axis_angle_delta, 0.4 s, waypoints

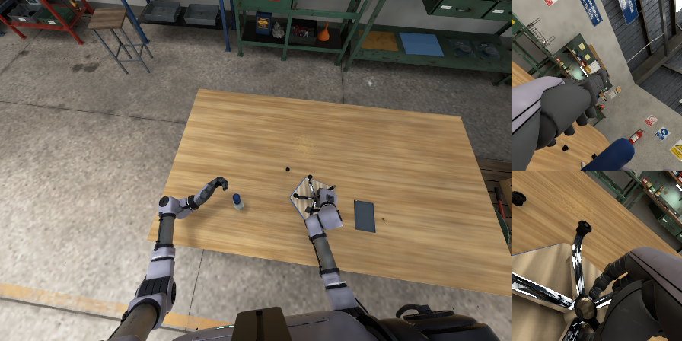R 354 -347 30, 4 -7 -100, 89 -45 7, 26, tips 15 18 124, 23 75 125, 5 44 74, -11 40 66, -27 37 59. L 394 99 182, -35 -93 8, -92 33 -20, 0, tips 65 -96 79, 24 -81 105, 5 -84 111, -14 -78 106, -33 -69 91. Base. Camera 215 -7 890, 36 -4 -93, -12 -99 0

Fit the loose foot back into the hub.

right position: 0.7 0.3 4.5; rotation: -0.05 0.05 1.00 1.5; gripper: 2.6; thumb: 0.0 0.0 0.0; index: -0.1 0.0 0.0; middle: 0.0 0.0 0.0; ring: 0.0 0.0 -0.1; little: 0.0 0.1 0.0
left thumb: 0.0 0.0 0.0; index: 0.0 0.0 0.0; middle: 0.0 0.1 0.0; ring: 0.0 0.0 0.0; little: 0.0 0.0 0.0
base: 0.0 0.0 0.0
